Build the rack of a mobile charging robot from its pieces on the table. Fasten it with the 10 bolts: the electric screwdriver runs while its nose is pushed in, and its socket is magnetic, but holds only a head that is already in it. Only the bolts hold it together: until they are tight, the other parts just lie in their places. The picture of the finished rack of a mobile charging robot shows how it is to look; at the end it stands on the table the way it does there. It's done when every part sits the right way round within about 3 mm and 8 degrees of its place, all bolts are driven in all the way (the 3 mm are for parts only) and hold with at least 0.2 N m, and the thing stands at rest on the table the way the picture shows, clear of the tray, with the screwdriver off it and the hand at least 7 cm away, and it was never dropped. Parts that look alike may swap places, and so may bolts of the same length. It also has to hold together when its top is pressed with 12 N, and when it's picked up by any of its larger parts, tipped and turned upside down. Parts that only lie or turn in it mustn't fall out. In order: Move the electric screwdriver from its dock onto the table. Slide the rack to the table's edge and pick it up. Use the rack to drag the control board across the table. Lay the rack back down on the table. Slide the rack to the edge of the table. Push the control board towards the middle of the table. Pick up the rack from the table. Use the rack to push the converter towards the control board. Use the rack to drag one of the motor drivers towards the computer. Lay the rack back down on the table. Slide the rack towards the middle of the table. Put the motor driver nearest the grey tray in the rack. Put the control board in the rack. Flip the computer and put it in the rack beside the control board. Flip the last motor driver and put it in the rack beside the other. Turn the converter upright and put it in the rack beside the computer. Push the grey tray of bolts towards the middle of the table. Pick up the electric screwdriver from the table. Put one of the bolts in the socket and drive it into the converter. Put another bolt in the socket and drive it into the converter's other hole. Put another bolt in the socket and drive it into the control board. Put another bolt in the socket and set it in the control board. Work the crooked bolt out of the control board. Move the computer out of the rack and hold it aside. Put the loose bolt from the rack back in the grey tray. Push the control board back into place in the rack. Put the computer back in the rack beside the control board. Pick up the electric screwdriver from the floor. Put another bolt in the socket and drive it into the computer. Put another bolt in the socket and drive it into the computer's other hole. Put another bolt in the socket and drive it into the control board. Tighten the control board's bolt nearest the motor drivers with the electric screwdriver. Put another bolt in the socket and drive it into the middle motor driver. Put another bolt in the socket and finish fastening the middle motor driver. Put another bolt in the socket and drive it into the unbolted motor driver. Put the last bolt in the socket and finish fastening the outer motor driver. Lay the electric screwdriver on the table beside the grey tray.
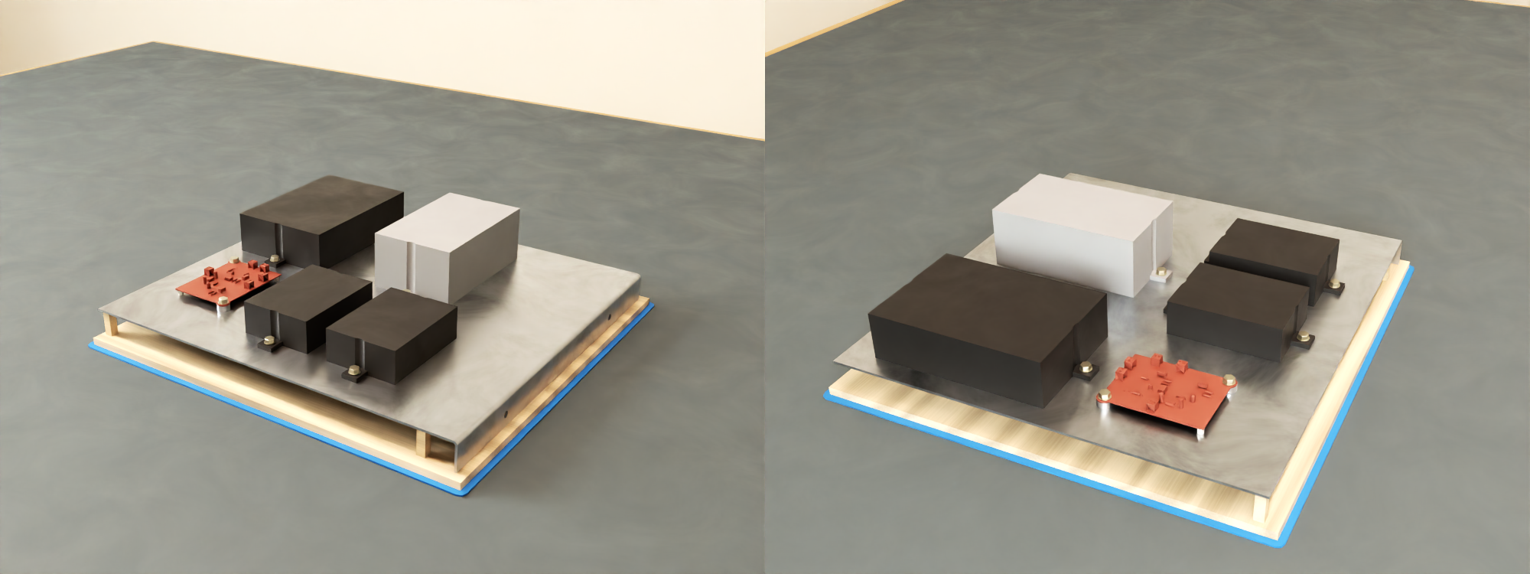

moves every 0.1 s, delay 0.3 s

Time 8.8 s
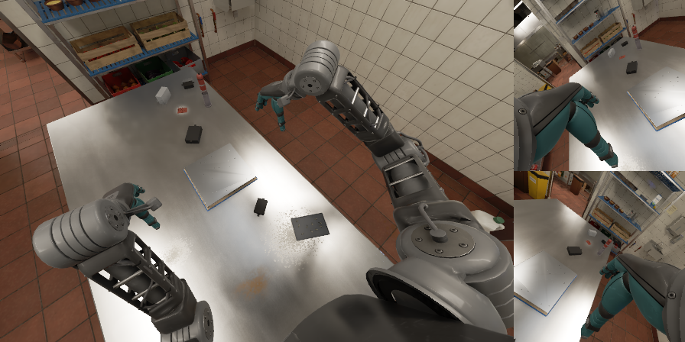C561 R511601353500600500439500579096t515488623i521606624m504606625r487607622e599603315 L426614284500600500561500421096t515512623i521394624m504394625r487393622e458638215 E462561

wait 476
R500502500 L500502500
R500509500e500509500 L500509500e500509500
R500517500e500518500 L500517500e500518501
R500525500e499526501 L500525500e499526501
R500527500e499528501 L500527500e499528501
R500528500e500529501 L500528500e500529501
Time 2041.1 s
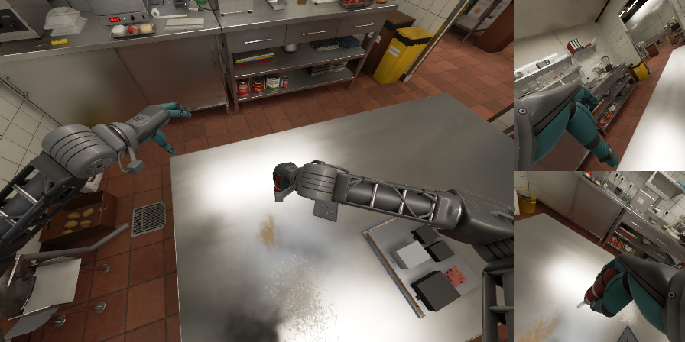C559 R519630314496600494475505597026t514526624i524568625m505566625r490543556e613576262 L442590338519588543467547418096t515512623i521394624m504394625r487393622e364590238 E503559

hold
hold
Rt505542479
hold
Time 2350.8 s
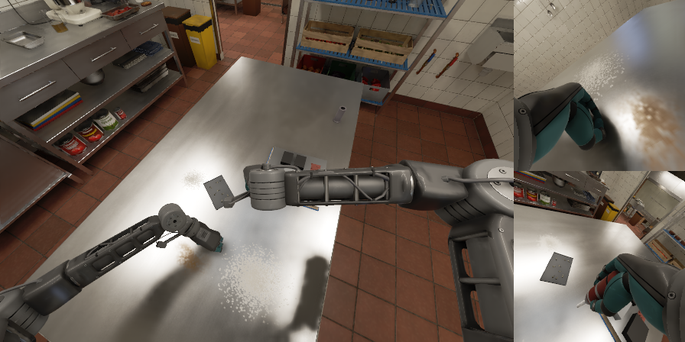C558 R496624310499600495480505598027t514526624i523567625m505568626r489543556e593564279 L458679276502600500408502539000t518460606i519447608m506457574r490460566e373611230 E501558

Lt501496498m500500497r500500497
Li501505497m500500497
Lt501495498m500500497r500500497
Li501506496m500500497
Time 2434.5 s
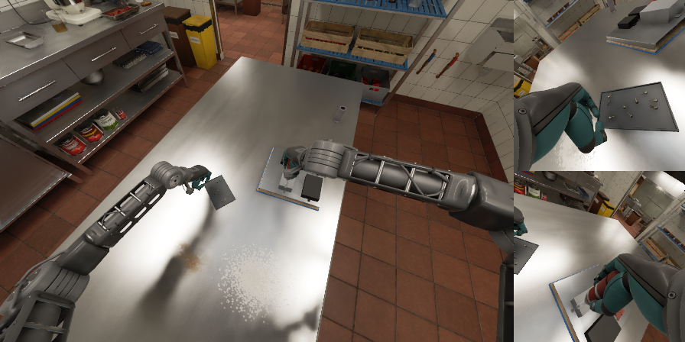C558 R529627331500600497480503598027t515526624i524567625m506568626r489543556e615567266 L442669338496600493452492413002t518465607i518441608m507456574r490460566e385615244 E501558

hold
hold
hold
hold
hold
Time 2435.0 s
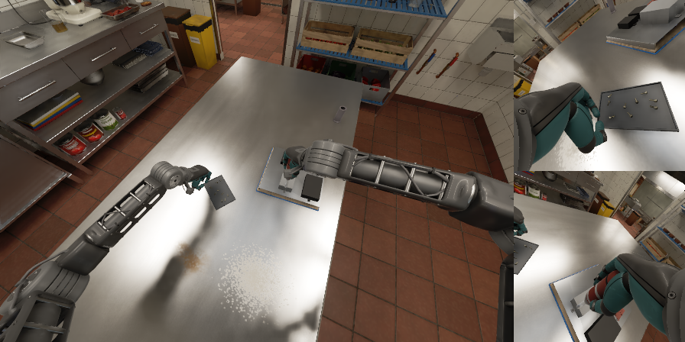C558 R529627331500600497480503598027t515526624i524567625m506568626r489543556e615567266 L442669338496600493452492413002t518465607i518441608m507456574r490460566e385615244 E501558

hold
hold
hold
hold
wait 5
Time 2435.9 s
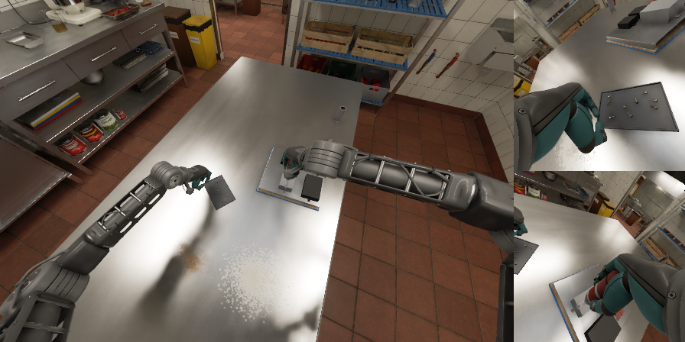C558 R529627331500600497480503598027t515526624i524567625m506568626r489543556e615567266 L442669338496600493452492413002t518465607i518441608m507456574r490460566e385615244 E501558

hold
hold
hold
hold
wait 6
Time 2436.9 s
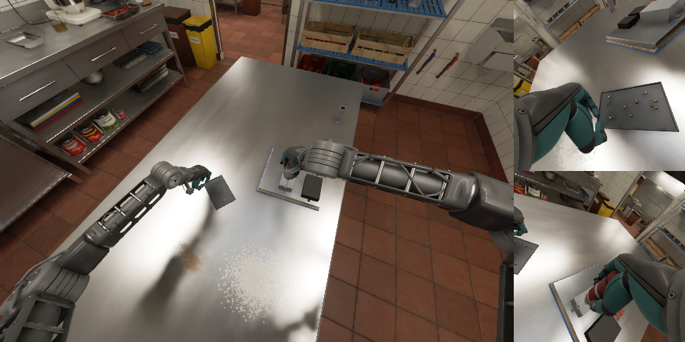C558 R529627331500600497480503598027t515526624i524567625m506568626r489543556e615567266 L442669338496600493452492413002t518465607i518441608m507456574r490460566e385615244 E501558

hold
hold
hold
hold
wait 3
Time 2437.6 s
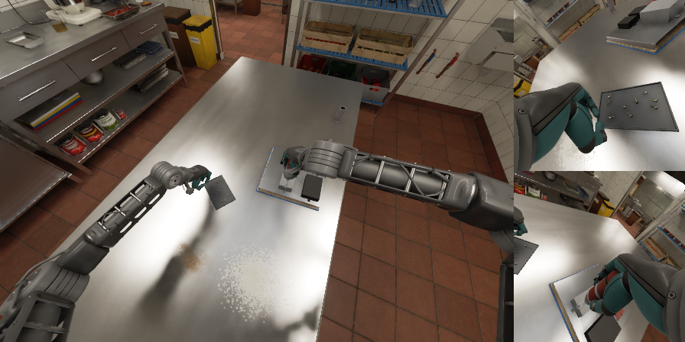C558 R529627331500600497480503598027t515526624i524567625m506568626r489543556e615567266 L442669338496600493452492413002t518465607i518441608m507456574r490460566e385615244 E501558

hold
hold
hold
hold
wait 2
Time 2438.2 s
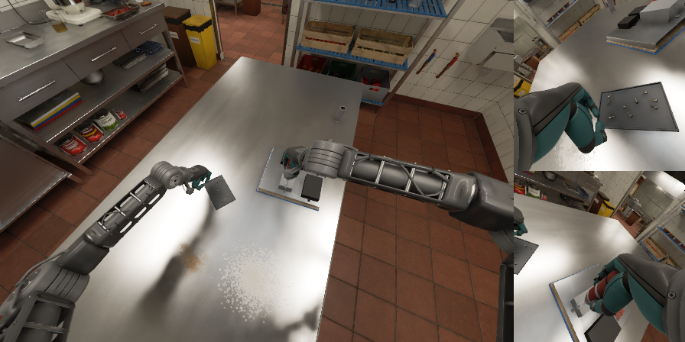C558 R529627331500600497480503598027t515526624i524567625m506568626r489543556e615567266 L442669338496600493452492413002t518465607i518441608m507456574r490460566e385615244 E501558

hold
hold
hold
hold
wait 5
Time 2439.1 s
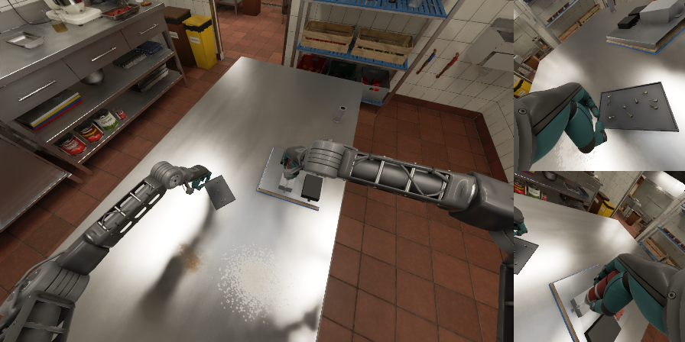C558 R529627331500600497480503598027t515526624i524567625m506568626r489543556e615567266 L442669338496600493452492413002t518465607i518441608m507456574r490460566e385615244 E501558

hold
hold
hold
hold
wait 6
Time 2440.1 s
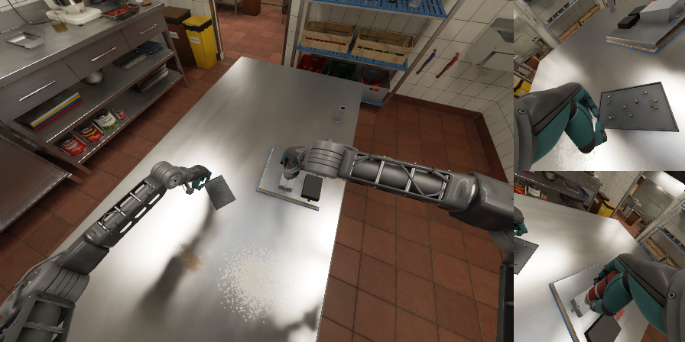C558 R529627331500600497480503598027t515526624i524567625m506568626r489543556e615567266 L442669338496600493452492413002t518465607i518441608m507456574r490460566e385615244 E501558

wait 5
Rt503531488
hold
hold
hold
Rm500485494
hold
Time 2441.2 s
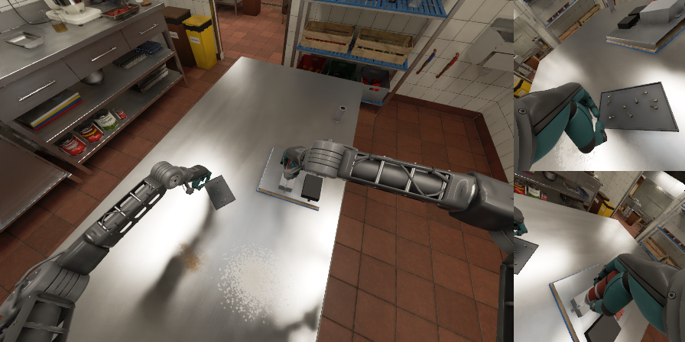C558 R529627331500600497480503598027t515526624i524567625m506568626r489543556e615567266 L442669338496600493452492413002t518465607i518441608m507456574r490460566e385615244 E501558

hold
hold
hold
hold
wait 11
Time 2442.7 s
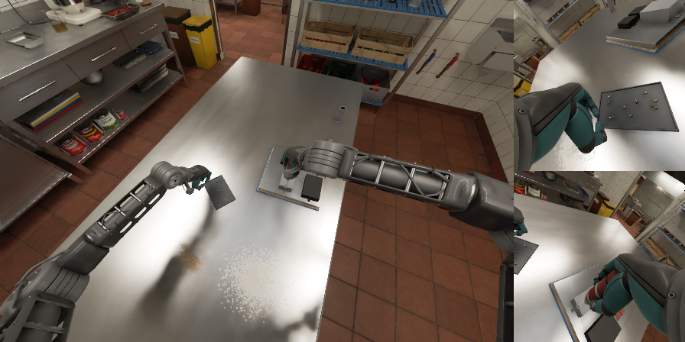C558 R529627331500600497480503598027t515526624i524567625m506568626r489543556e615567266 L442669338496600493452492413002t518465607i518441608m507456574r490460566e385615244 E501558

hold
hold
hold
hold
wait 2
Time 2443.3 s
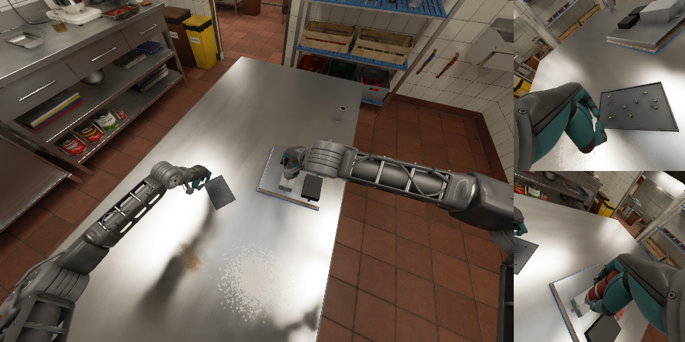C558 R529627331500600497480503598027t515526624i524567625m506568626r489543556e615567266 L442669338496600493452492413002t518465607i518441608m507456574r490460566e385615244 E501558

hold
hold
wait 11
Rt504531488
hold
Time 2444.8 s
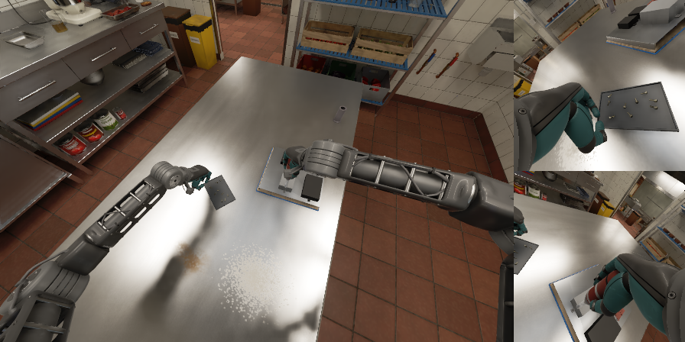C558 R529627331500600497480503598027t515526624i524567625m506568626r489543556e615567266 L442669338496600493452492413002t518465607i518441608m507456574r490460566e385615244 E501558

hold
hold
hold
hold
hold
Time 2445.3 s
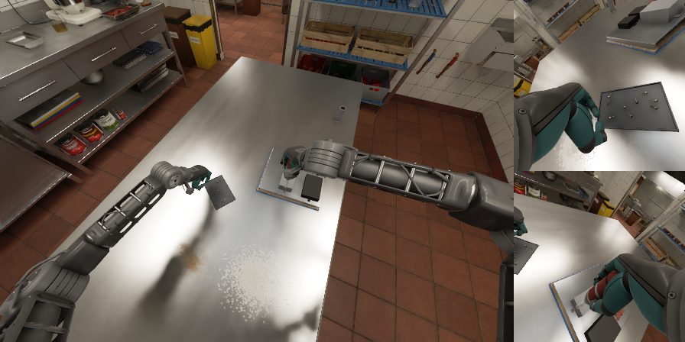C558 R529627331500600497480503598027t515526624i524567625m506568626r489543556e615567266 L442669338496600493452492413002t518465607i518441608m507456574r490460566e385615244 E501558

hold
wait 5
Rt503531489
hold
hold
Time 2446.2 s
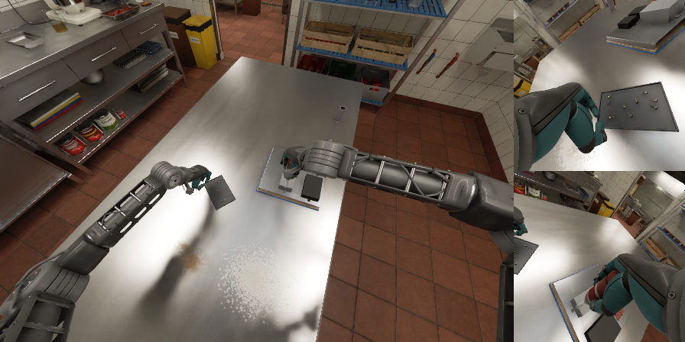C558 R529627331500600497480503598027t515526624i524567625m506568626r489543556e615567266 L442669338496600493452492413002t518465607i518441608m507456574r490460566e385615244 E501558

Ri498485495
hold
hold
hold
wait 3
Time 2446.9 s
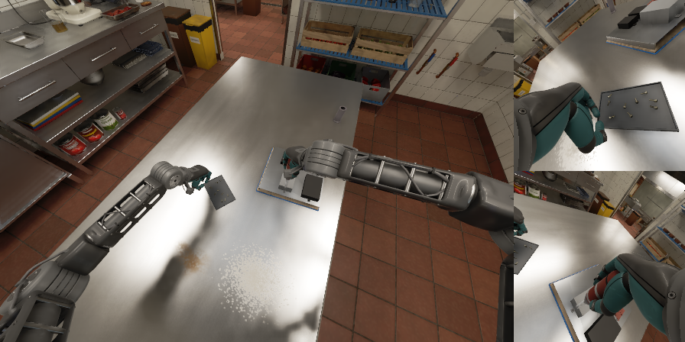C558 R529627331500600497480503598027t515526624i524567625m506568626r489543556e615567266 L442669338496600493452492413002t518465607i518441608m507456574r490460566e385615244 E501558

hold
hold
hold
hold
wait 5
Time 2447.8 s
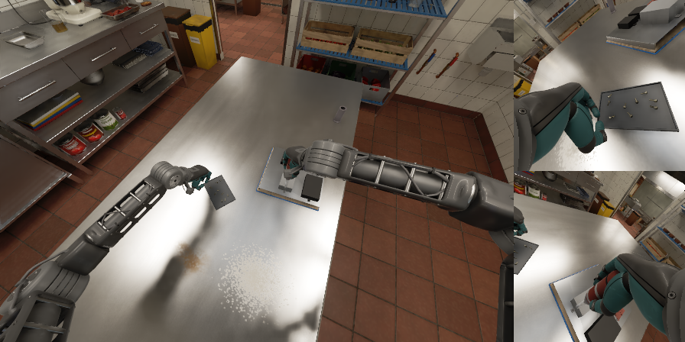C558 R529627331500600497480503598027t515526624i524567625m506568626r489543556e615567266 L442669338496600493452492413002t518465607i518441608m507456574r490460566e385615244 E501558

hold
hold
hold
hold
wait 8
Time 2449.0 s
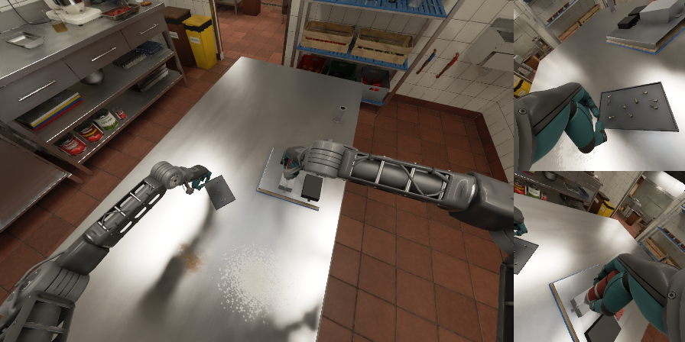C558 R529627331500600497480503598027t515526624i524567625m506568626r489543556e615567266 L442669338496600493452492413002t518465607i518441608m507456574r490460566e385615244 E501558

hold
hold
hold
hold
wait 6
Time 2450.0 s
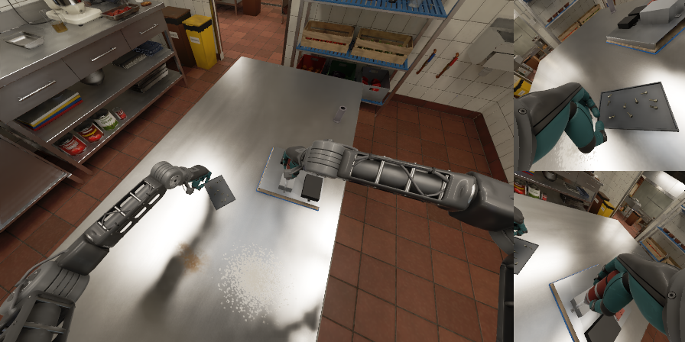C558 R529627331500600497480503598027t515526624i524567625m506568626r489543556e615567266 L442669338496600493452492413002t518465607i518441608m507456574r490460566e385615244 E501558

hold
hold
hold
hold
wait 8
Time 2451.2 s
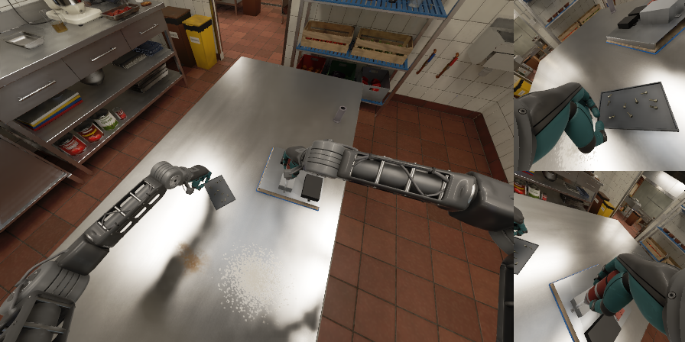C558 R529627331500600497480503598027t515526624i524567625m506568626r489543556e615567266 L442669338496600493452492413002t518465607i518441608m507456574r490460566e385615244 E501558

hold
hold
hold
hold
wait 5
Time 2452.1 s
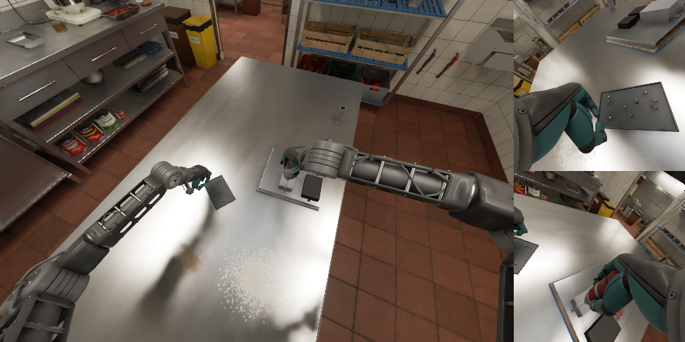C558 R529627331500600497480503598027t515526624i524567625m506568626r489543556e615567266 L442669338496600493452492413002t518465607i518441608m507456574r490460566e385615244 E501558

Rt503531488
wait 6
R500503500
R501509499
R502513498501500500500
R501513500e500503500
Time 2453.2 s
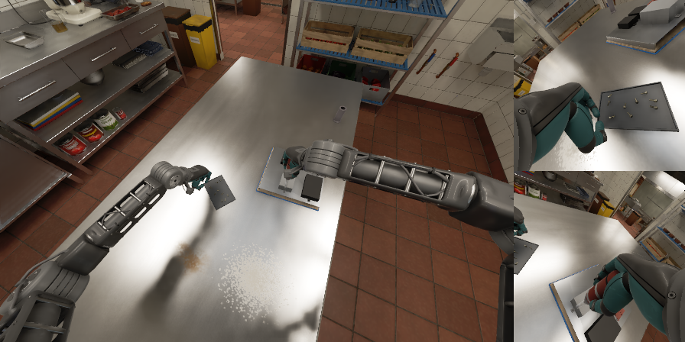C558 R529627331500600497480503598027t515526624i524567625m506568626r489543556e615567266 L442669338496600493452492413002t518465607i518441608m507456574r490460566e385615244 E501558

R501513501
R500512502
R501509501
hold
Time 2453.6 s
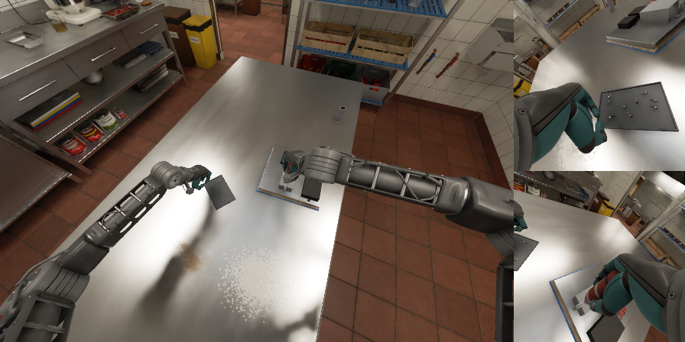C558 R530632330500600497480503598027t515526624i524567625m506568626r489543556e615569265 L442669338496600492452492413002t518465607i518441608m507456574r490460566e385615244 E501558

R500500500
hold
hold
hold
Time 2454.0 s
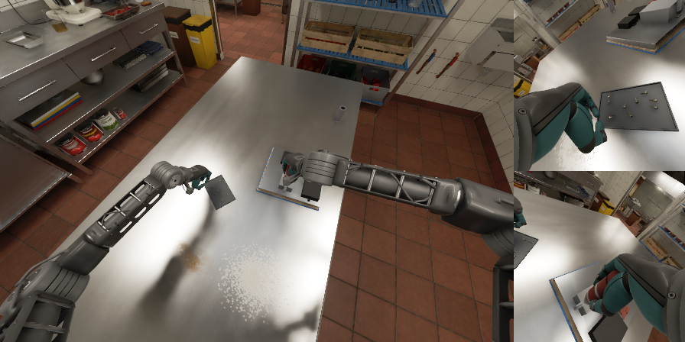C558 R530636331500600497480503598027t515526624i524567625m506568626r489543556e615570266 L442669338496600493452492413002t518465607i518441608m507456574r490460566e385615244 E501558

hold
hold
R500500501
R500501501
R500502500
R500502500
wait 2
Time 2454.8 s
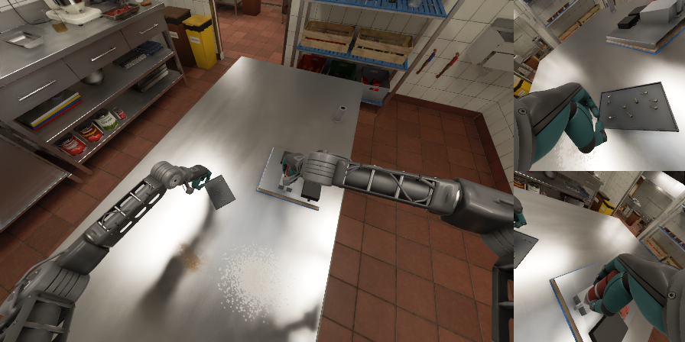C558 R530636331500600497480503598027t515526624i524567625m506568626r489543556e615570266 L442669338496600493452492413002t518465607i518441608m507456574r490460566e385615244 E501558

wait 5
R500501499
R500499499
R500498500
R501498501
hold
R501498501
R501498500
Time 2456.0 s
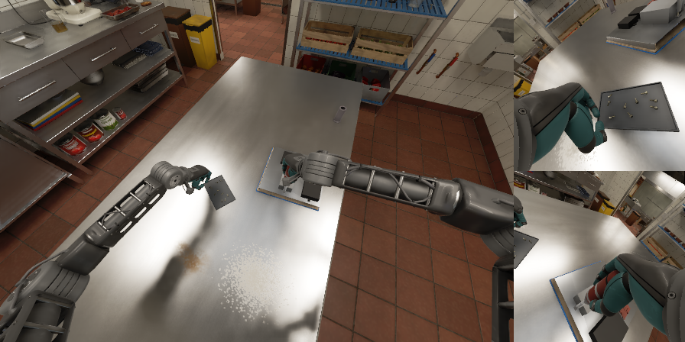C558 R530636330500600497480503598027t515526624i524567625m506568626r489543556e615571266 L442669338496600493452492413002t518465607i518441608m507456574r490460566e385615244 E501558

R500498499
R499499499
R498499499
hold
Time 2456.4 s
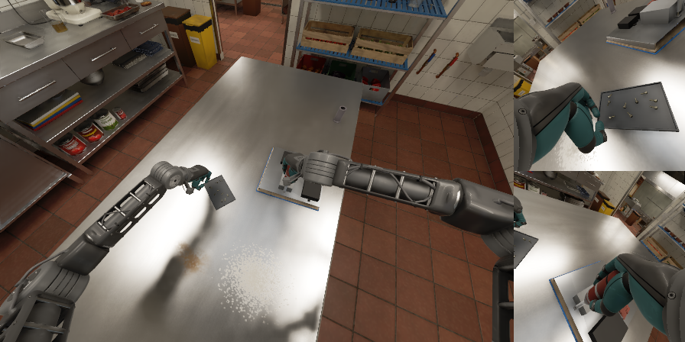C558 R530636331500600497480503598027t515526624i524567625m506568626r489543556e615571265 L442669338496600493452492413002t518465607i518441608m507456574r490460566e385615244 E501558

R499499501
hold
R500499502
R500499502
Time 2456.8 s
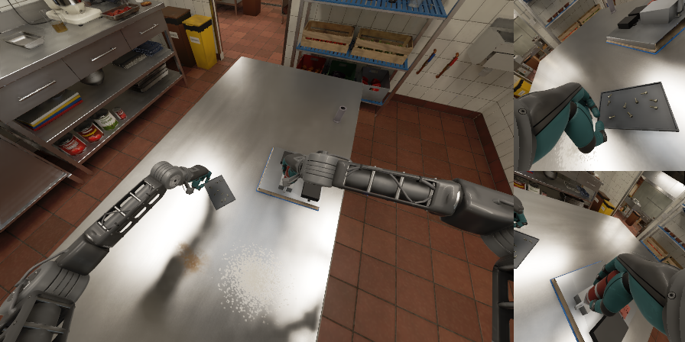C558 R530636330500600497480503598027t515526624i524567625m506568626r489543556e615571266 L442669338496600493452492413002t518465607i518441608m507456574r490460566e385615244 E501558

R501499501
hold
R502499500
hold
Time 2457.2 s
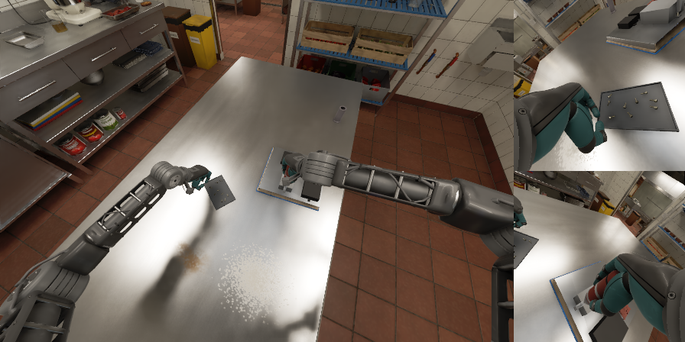C558 R530636331500600497480503598027t515526624i524567625m506568626r489543556e615571266 L442669338496600493452492413002t518465607i518441608m507456574r490460566e385615244 E501558

R500499499
hold
R499499499
R499499500
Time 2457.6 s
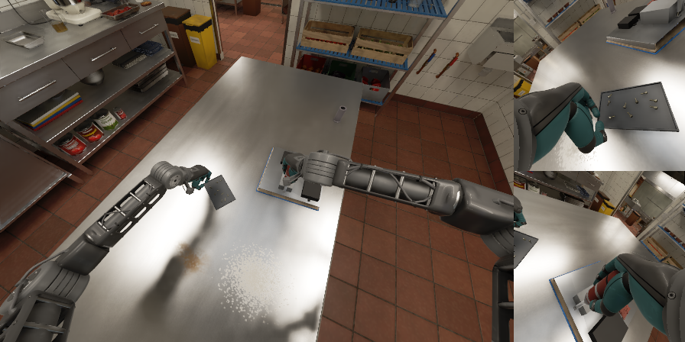C558 R530636331500600497480503598027t515526624i524567625m506568626r489543556e615571265 L442669338496600493452492413002t518465607i518441608m507456574r490460566e385615244 E501558

hold
R499499501
R499499502
R500499502
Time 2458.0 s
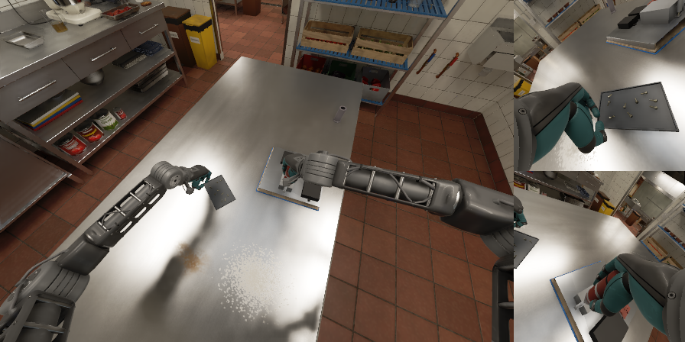C558 R530636330500600497480503598027t515526624i524567625m506568626r489543556e615571266 L442669338496600493452492413002t518465607i518441608m507456574r490460566e385615244 E501558

R501499501
hold
R501499500
R501499500
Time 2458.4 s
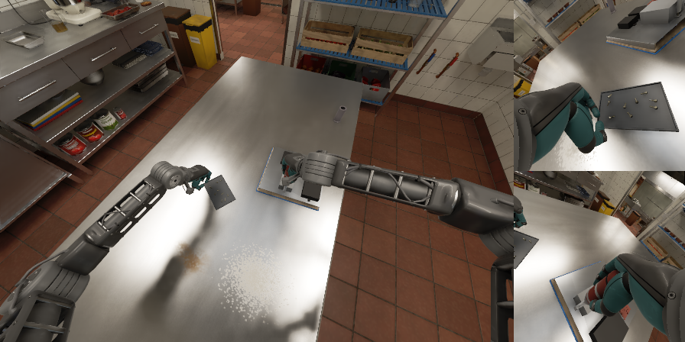C558 R530636331500600497480503598027t515526624i524567625m506568626r489543556e615571266 L442669338496600493452492413002t518465607i518441608m507456574r490460566e385615244 E501558

R501499499
R500499499
R499499499
hold
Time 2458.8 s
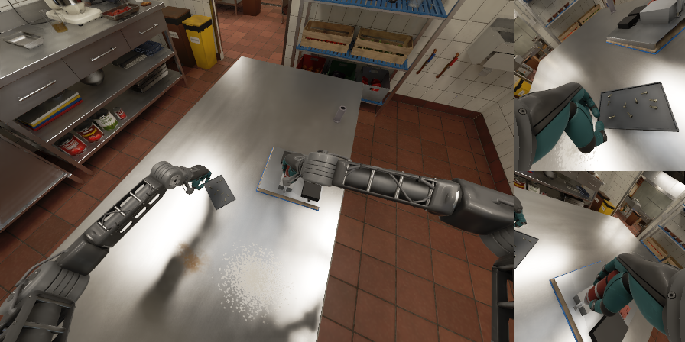C558 R530636331500600497480503598027t515526624i524567625m506568626r489543556e615571266 L442669338496600493452492413002t518465607i518441608m507456574r490460566e385615244 E501558

R499500501
hold
R499499502
R500498502
